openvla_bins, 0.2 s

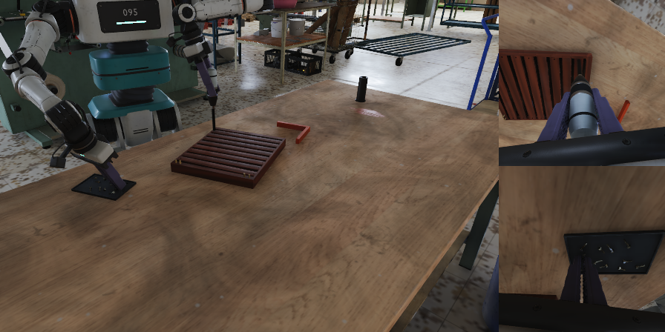R -366 50 1047, 23 63 75, -85 -25 47, 5. L -121 -259 1283, 33 86 40, 18 -47 87, 37. Base. Camera 559, 0 -88 -47

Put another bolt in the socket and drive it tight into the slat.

128 128 129 120 126 133 15 128 126 126 128 128 128 1 128 128 128
